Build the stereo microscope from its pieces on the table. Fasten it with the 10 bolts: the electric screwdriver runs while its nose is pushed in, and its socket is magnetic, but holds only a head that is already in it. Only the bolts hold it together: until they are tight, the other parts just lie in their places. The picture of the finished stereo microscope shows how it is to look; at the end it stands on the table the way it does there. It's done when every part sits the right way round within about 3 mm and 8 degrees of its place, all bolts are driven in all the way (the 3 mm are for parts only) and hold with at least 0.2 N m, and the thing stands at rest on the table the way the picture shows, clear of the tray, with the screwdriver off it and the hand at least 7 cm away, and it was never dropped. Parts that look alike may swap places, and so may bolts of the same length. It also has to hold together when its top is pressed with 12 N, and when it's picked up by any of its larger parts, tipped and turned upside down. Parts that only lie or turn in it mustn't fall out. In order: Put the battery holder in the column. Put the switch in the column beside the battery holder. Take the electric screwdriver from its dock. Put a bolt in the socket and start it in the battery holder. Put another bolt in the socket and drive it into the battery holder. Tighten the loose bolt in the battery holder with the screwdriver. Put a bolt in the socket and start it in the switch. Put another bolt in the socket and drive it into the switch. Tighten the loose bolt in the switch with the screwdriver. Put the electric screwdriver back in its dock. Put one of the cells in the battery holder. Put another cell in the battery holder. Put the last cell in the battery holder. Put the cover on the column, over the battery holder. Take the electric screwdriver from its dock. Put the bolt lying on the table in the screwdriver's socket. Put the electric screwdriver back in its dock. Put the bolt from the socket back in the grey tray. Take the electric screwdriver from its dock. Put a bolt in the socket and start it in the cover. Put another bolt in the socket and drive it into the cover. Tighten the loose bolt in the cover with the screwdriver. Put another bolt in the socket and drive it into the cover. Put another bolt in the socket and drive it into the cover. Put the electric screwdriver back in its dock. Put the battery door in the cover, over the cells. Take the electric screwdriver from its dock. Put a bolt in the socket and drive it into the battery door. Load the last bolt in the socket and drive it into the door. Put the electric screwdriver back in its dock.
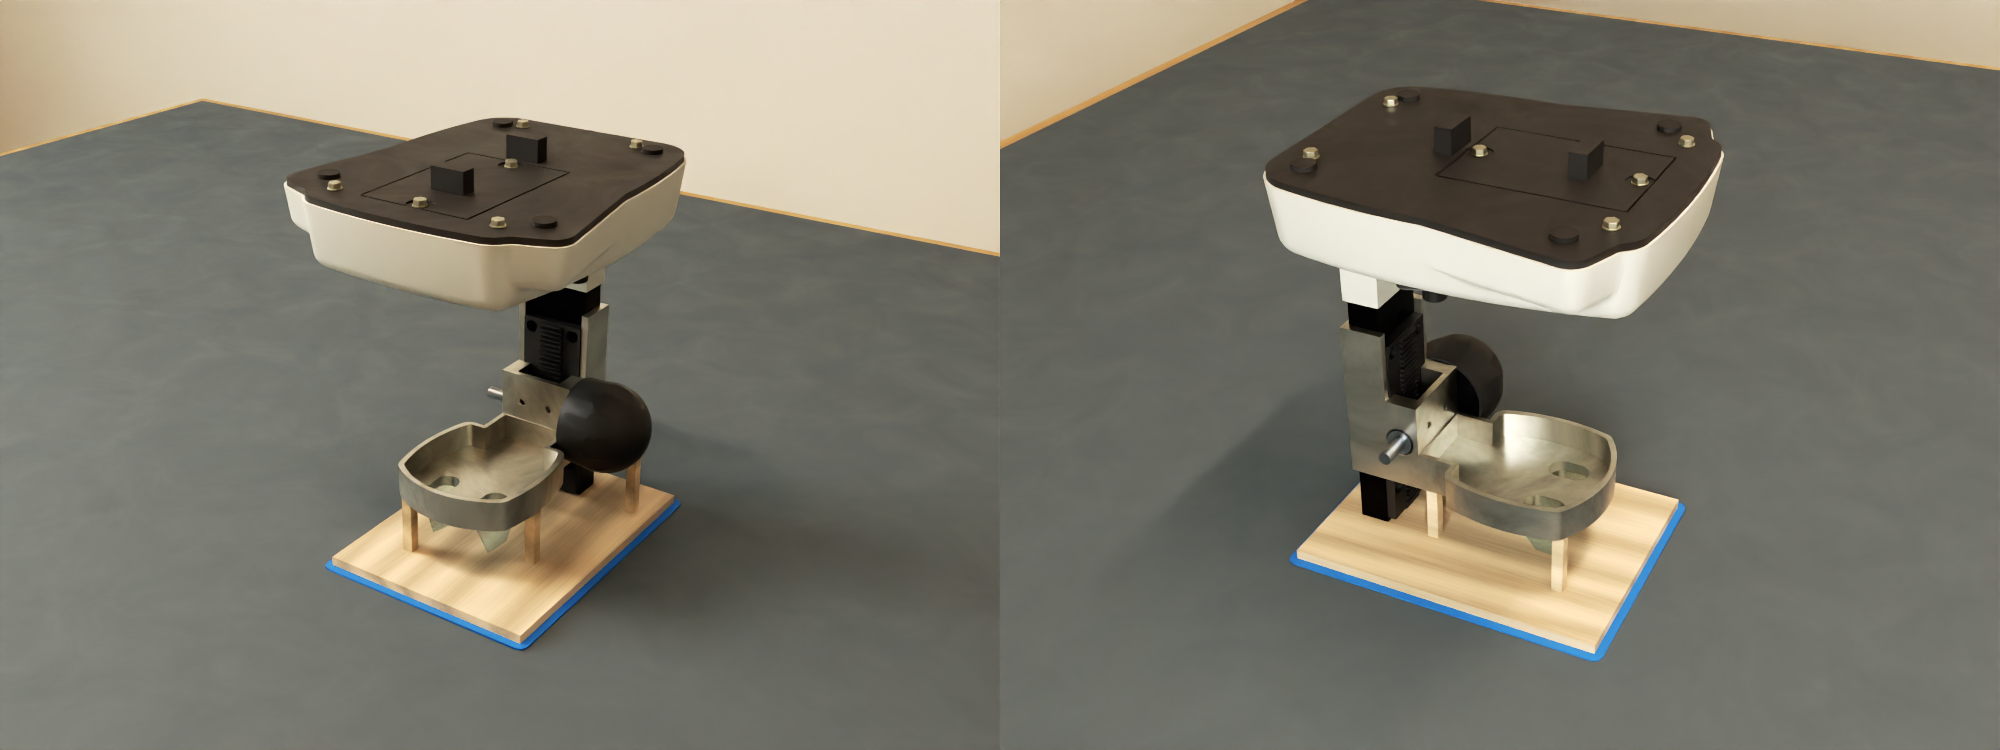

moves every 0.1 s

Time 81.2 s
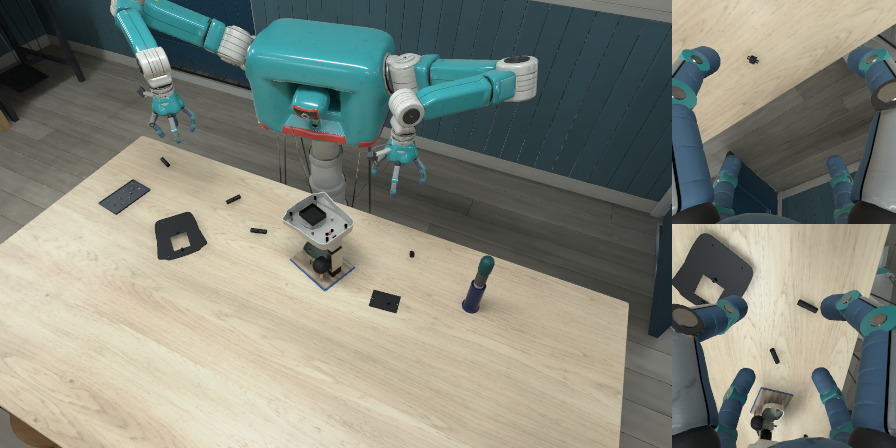C547 R380693526500600500595499531071t500458623i542500623m500542623r457500623e349625590 L538698475500600500404501528110t500561623i561500624m500438624r439500624e607639498

L515539491500494500500t500493499i490500499m500510499r510500499
L517546490500493500500t500495500i489500500m500511500r511500500
L515548491499493500500t500495500i488500500m500512500r512500500
L515549490499493500500t500495500i487500500m500512500r513500500
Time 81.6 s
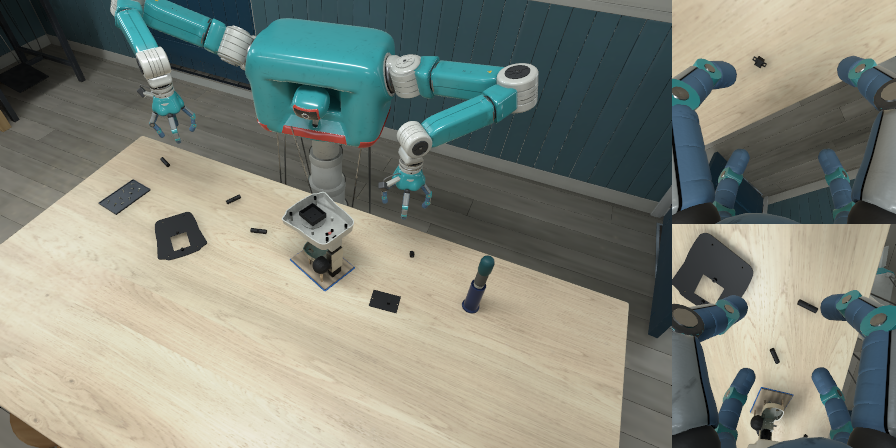C547 R380693525500600500595499531071t500458623i542500623m500542623r457500623e349625590 L545719471501600500402501518091t500554623i549500623m500450623r451500623e609645498

R500499501 L517549489500493500500t500493500i488500500m500512500r512500500
L518548489500493500500t500492500i488500500m500512500r512500500e500515496
L517546491499493500500t500491500i488500500m500512500r512500500
L512536493499494500500t500491500i488500500m500512500r512500500
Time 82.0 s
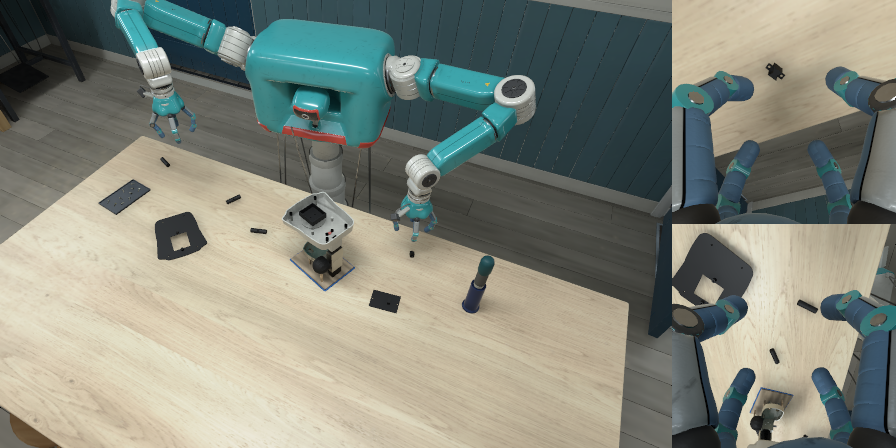C547 R380693526500600500595499531071t500458623i542500623m500542623r457500623e349626590 L553740466501600500400501507068t500545623i535500623m500464623r465500623e610653496

L508524496500496500500t500489500i488500500m500512500r512500500
R500498501 L504512498t500488500i488500500m500513500r512500500
Lt500488500i493500500m500511500r507500500
L501498500t500488500i495500500m500506500r505500500
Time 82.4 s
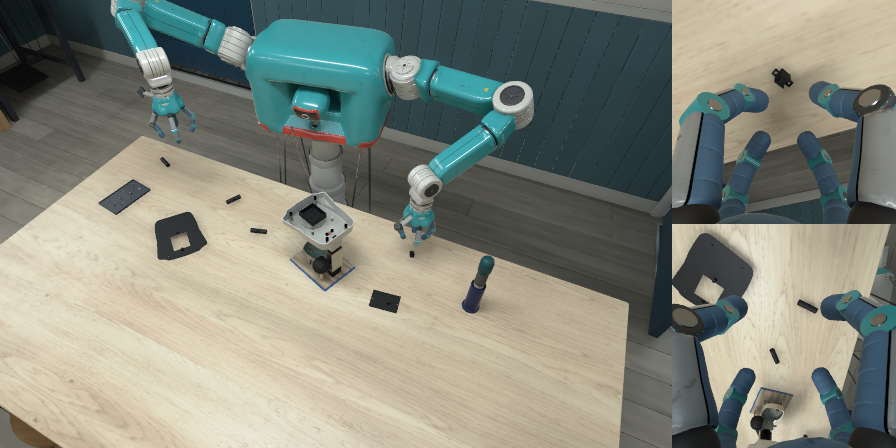C547 R380693526500600500595499531071t500458623i542500623m500542623r457500623e349626590 L554745465501600500400501505040t500531623i524500623m500477624r476500623e609656495

Lt500488500i496500500m500504500r504500500
Lt500498499i495500498m500505498r505500498
Lt500495498i488500496m500511496r512500496
Lt500492496i484500493m500516493r516500493
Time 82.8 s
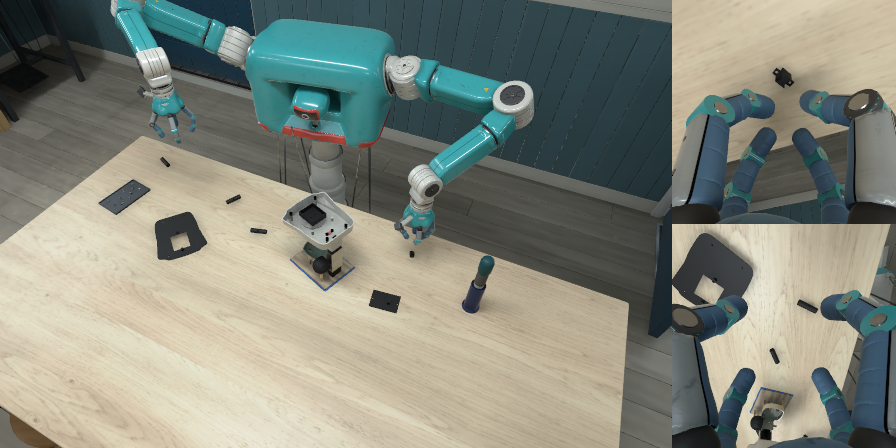C547 R380693526500600500595499531071t500458623i542500623m500542623r457500623e349626590 L554745465501600500400501505025t500523622i516500621m500485621r484500621e609656495

Lt500490496i485500493m500514493r515500493
Li491500495m500509495r510500495
Li497500499m500503499r503500499
Lt500505504i513500506m500487505r487500506
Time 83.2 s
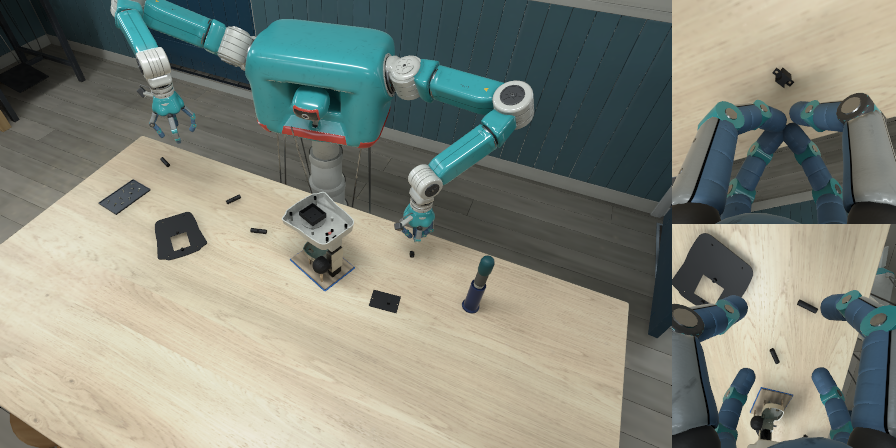C547 R380693526500600500595499531071t500458623i542500623m500542623r457500623e349626590 L554745465501600500400501505009t500515619i507500617m500492618r493500617e609656495

Lm500487506
hold
Lm500495502
hold
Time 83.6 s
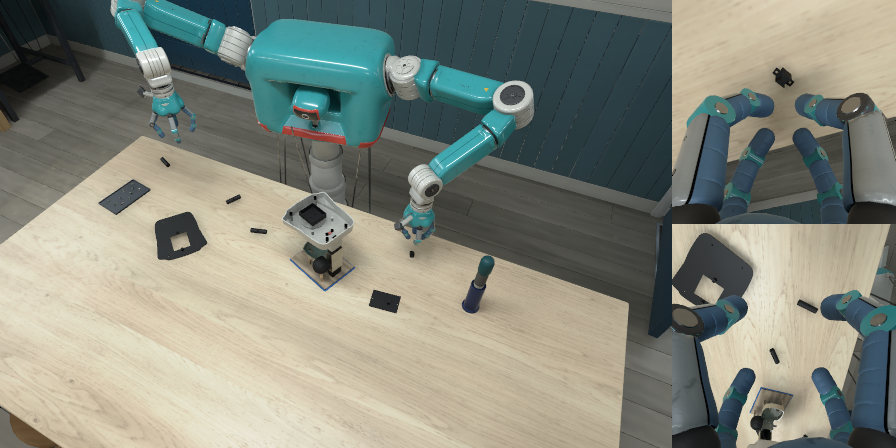C547 R380693526500600500595499531071t500458623i542500623m500542623r457500623e349626590 L554745465501600500400501505026t500520623i519500623m500480623r481500623e609656495

hold
hold
hold
hold
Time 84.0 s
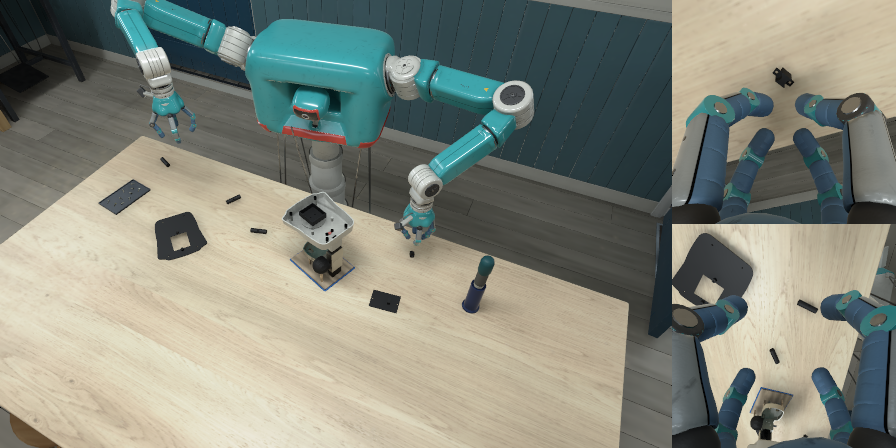C547 R380693526500600500595499531071t500458623i542500623m500542623r457500623e349626590 L554745465501600500400501505027t500520623i520500623m500480623r480500623e609656495

hold
hold
hold
hold
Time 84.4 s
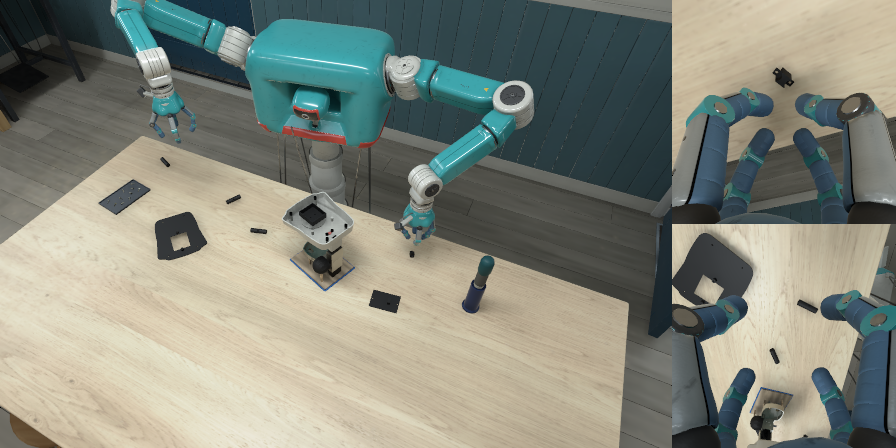C547 R380693526500600500595499531071t500458623i542500623m500542623r457500623e349626590 L554745465501600500400501505027t500520623i520500623m500480623r480500623e609656495

hold
hold
hold
hold
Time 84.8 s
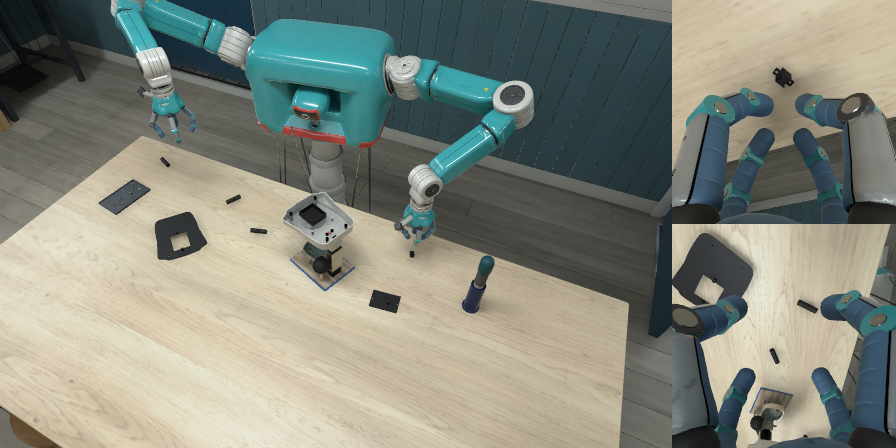C547 R380693526500600500595499531071t500458623i542500623m500542623r457500623e349626590 L554745465501600500400501505027t500520623i520500623m500480623r480500623e609656495

hold
hold
hold
hold
